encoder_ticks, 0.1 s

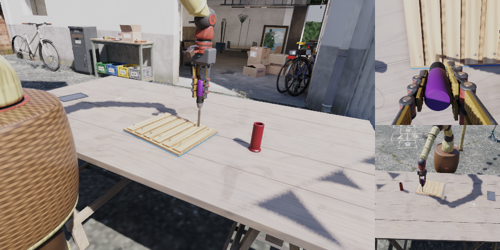R joints 26 33 29 69 -1 49 -15, 638 -303 169, -1 0 -100, 20 98 0, 30. Torso joints 260. Base. Camera -214 -667 437, 82 40 -41, 46 -89 4
2349,2418,2378,2838,2042,2606,1879,30,260,0,0,2048

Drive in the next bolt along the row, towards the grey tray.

2350,2419,2382,2841,2045,2597,1877,0,260,0,0,2048
